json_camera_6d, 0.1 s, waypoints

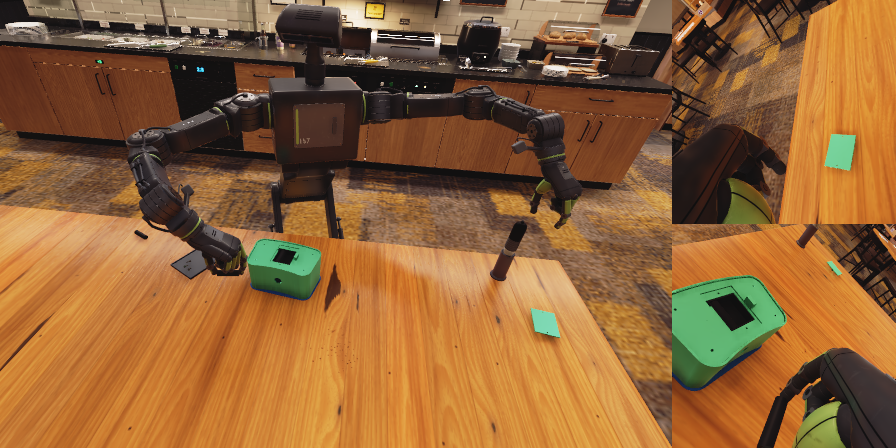R -261 111 844, -7 81 58, 100 1 10, 30, tips 16 17 124, 15 77 126, 6 45 63, -10 43 56, -22 42 51. L 542 -19 903, -4 80 59, -44 -55 71, 37, tips 15 -11 124, 15 -82 125, 6 -43 74, -10 -40 66, -21 -39 59. Base. Camera 748, 5 -80 -59
{"right": {"position": [-0.261, 0.111, 0.844], "rotation": [-0.072, -0.587, 0.806, 0.995, 0.011, 0.097], "gripper": 0.030, "thumb": [0.016, 0.017, 0.124], "index": [0.015, 0.077, 0.126], "middle": [0.006, 0.045, 0.063], "ring": [-0.010, 0.043, 0.056], "little": [-0.022, 0.042, 0.051]}, "left": {"position": [0.542, -0.019, 0.903], "rotation": [-0.899, 0.230, -0.373, -0.436, -0.548, 0.714], "gripper": 0.037, "thumb": [0.015, -0.011, 0.124], "index": [0.015, -0.082, 0.125], "middle": [0.006, -0.043, 0.074], "ring": [-0.010, -0.040, 0.066], "little": [-0.021, -0.039, 0.059]}, "base": [0.000, 0.000, 0.000]}

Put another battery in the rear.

{"right": {"position": [-0.227, 0.095, 0.865], "rotation": [-0.368, -0.564, 0.739, 0.927, -0.163, 0.338], "gripper": 0.015, "thumb": [0.016, 0.027, 0.123], "index": [0.016, 0.068, 0.124], "middle": [0.006, 0.045, 0.063], "ring": [-0.010, 0.043, 0.056], "little": [-0.021, 0.041, 0.051]}, "left": {"position": [0.541, -0.019, 0.904], "rotation": [-0.899, 0.225, -0.377, -0.437, -0.541, 0.718], "gripper": 0.037, "thumb": [0.015, -0.010, 0.124], "index": [0.015, -0.081, 0.125], "middle": [0.006, -0.043, 0.074], "ring": [-0.010, -0.040, 0.065], "little": [-0.021, -0.039, 0.059]}, "base": [0.000, 0.000, 0.001]}
